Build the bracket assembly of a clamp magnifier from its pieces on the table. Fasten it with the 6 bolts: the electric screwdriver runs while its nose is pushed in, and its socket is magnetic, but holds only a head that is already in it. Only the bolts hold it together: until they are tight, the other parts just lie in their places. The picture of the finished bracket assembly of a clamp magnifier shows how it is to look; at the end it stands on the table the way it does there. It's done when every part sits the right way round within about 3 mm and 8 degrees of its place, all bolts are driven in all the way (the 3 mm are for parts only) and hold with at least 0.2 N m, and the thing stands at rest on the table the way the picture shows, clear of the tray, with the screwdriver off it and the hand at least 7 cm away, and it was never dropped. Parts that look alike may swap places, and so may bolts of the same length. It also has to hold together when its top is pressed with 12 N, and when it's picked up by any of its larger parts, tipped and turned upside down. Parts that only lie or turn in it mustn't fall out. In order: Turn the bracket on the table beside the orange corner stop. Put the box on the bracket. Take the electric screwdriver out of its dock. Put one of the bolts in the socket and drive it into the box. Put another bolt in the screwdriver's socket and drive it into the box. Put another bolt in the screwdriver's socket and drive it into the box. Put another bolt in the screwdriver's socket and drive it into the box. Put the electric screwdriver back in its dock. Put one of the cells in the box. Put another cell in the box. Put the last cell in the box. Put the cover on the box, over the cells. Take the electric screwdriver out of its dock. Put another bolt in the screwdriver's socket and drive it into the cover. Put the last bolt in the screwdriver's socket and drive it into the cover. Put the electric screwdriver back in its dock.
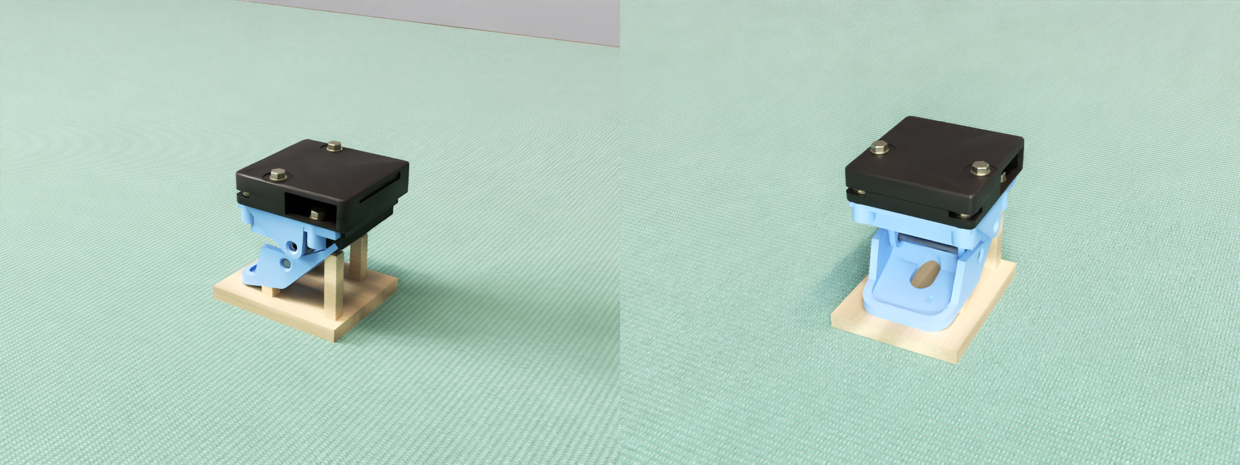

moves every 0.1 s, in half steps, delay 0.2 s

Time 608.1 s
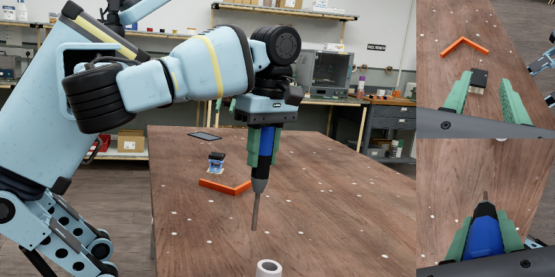C513 R528550417500600501414500449033e457521398 L518555591482549415402500520040e454550647

R504464417498514499500
R504468423498514499500
R504476429500512500500
R504488436500512500500
R504500446498510499500
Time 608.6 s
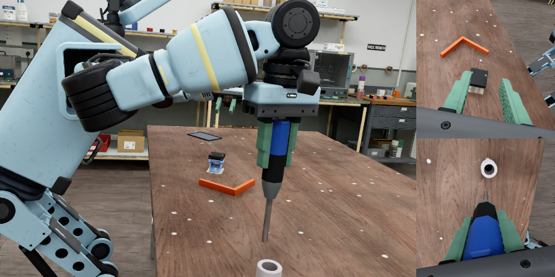C513 R528543393500600501408500460033e457520398 L518555591482549415402499520040e454550647

R504502463498508499500
R504500476
R502498488
R502498494
R501498498500502500500
